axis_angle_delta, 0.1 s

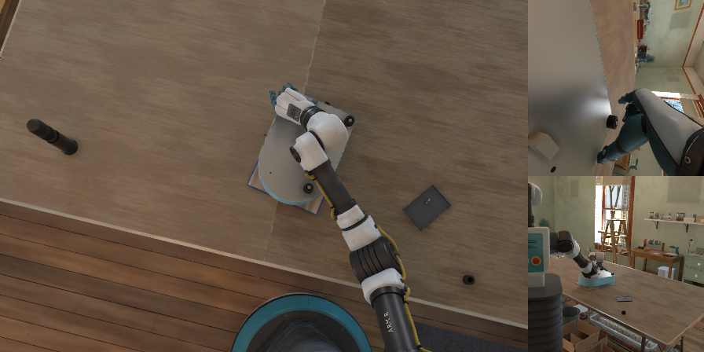R 630 -566 101, 35 -60 -72, 86 51 0, 72, tips 15 -12 123, 15 106 124, 6 44 74, -10 40 66, -21 39 59. Base. Camera 384 -189 1259, 13 -14 -98, -73 -69 0

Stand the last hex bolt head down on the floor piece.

position: 0.1 0.0 0.8; gripper: 7.2; thumb: 0.0 0.0 0.1; index: 0.0 0.0 0.0; middle: 0.0 0.0 -0.1; ring: 0.0 0.0 0.0; little: 0.0 0.0 0.0
base: 0.0 0.0 0.0
